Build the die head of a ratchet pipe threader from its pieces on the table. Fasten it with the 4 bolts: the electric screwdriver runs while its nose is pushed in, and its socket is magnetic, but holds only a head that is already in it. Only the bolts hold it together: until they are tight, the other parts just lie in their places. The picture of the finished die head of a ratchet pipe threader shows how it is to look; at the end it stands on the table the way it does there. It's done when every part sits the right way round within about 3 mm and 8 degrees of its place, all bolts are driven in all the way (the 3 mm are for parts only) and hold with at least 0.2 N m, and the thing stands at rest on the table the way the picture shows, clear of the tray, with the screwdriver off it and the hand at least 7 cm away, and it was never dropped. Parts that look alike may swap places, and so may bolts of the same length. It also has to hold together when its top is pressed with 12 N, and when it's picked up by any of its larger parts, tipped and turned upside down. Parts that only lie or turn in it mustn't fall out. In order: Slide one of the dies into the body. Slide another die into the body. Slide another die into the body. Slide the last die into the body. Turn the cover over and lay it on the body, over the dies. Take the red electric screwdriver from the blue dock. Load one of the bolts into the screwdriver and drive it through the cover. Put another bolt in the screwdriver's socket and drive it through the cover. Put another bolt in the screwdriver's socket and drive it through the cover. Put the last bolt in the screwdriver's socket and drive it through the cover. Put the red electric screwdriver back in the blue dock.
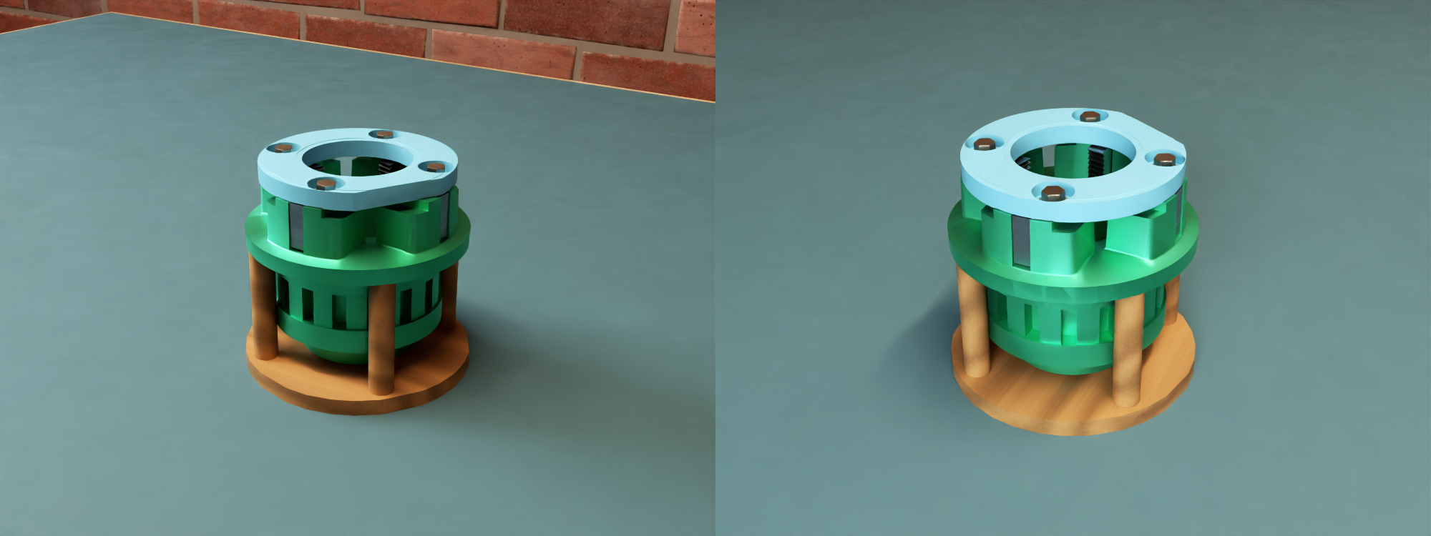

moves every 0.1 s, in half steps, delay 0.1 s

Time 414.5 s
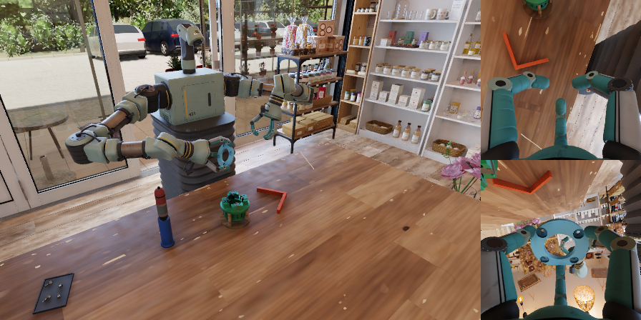C527 R483621492575542552477443579083t500448646i543524646m458523646e369599467 L524620532469592477405470508039t500527632i524486633m476486633e577591602

R508506483448476496500 L541522532533484460500
R508504486449474495500 L537522531529486464500
R508506486449474495500 L527516524521490473500
R507506484450472496500 L519510515515494481500
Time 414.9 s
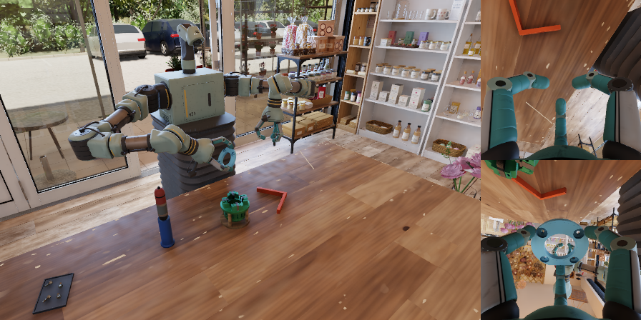C527 R485623489568556547463471588083t500448646i543524646m458524646e374594465 L532624538493600495400493495039t500527632i524486633m476486633e577581596

R507506484449470498500 L509502508508496489500
R508506486450468499500 L504500504
R510504484452468501500
R510506484455466501500e541466490
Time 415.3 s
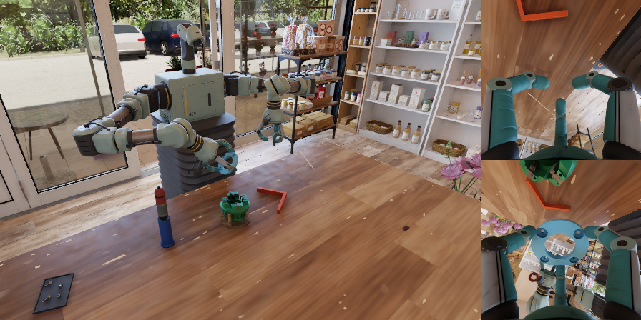C527 R486625485561569540446500584083t500448646i543524646m458524646e379589462 L534625539500600500400500493039t500527632i524486633m476486633e576578594

R508506483456464502500i473488493
R510506484458462503500
R508506483459460505500
R508506483460458506500m526488494
